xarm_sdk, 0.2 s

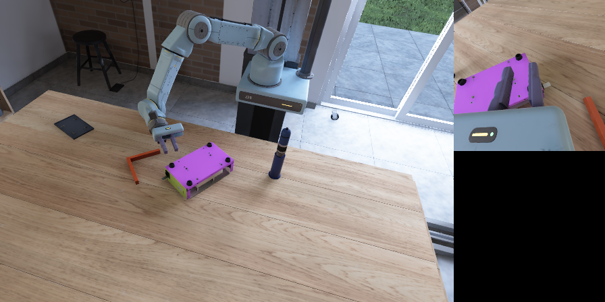R 678 -233 147, 75 62 -22, 64 -77 1, 25. Base. Camera 1322 103 825, -71 -14 -69, -26 96 7
arm.set_servo_cartesian([677.5, -233.0, 146.9, 178.6, -77.6, 41.1])
arm.set_gripper_position(298)
base.move(0.0, 0.0, 0.0)

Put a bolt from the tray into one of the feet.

arm.set_servo_cartesian([677.6, -233.4, 146.8, 178.6, -77.6, 41.1])
base.move(-1.4, -12.8, 0.0)
